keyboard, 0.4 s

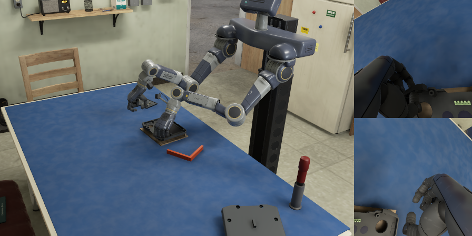R -176 841 1730, 23 96 17, -95 26 -19, 9, tips 18 30 106, 18 64 108, 7 43 74, -10 40 66, -21 39 59. L -66 932 1609, -8 99 8, 52 -2 85, 0, tips 18 -35 106, 19 -54 108, 7 -44 67, -10 -42 59, -22 -41 54. Base. Camera 1728, 1 45 89, 100 -2 0

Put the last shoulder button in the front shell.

L> f6 s2 k1
